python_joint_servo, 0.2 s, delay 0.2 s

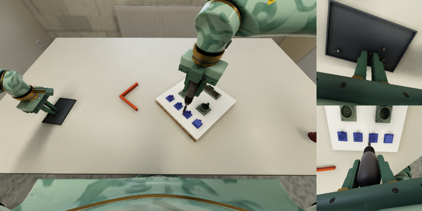R joints 116 35 -98 118 -111 102 -95, 424 -117 211, 0 0 -100, -57 -82 0, 34. L joints 99 75 -115 85 -108 74 -105, 452 527 16, 0 0 -100, -100 6 0, 10. Torso joints 255. Base. Head 0 58. Camera 171 0 515, 53 0 -85, 0 -100 0
right.servo_j([2.024, 0.612, -1.705, 2.064, -1.934, 1.789, -1.660])
right.gripper.move(0.034)
left.servo_j([1.724, 1.313, -2.012, 1.475, -1.893, 1.285, -1.831])
left.gripper.move(0.010)
torso.move(0.255)
base.move(0.000, 0.000, 0.000)
head.move(0.000, 1.013)

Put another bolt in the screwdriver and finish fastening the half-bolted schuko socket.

right.servo_j([2.025, 0.612, -1.704, 2.064, -1.933, 1.790, -1.661])
right.gripper.move(0.000)
left.servo_j([1.717, 1.313, -2.010, 1.452, -1.881, 1.280, -1.853])
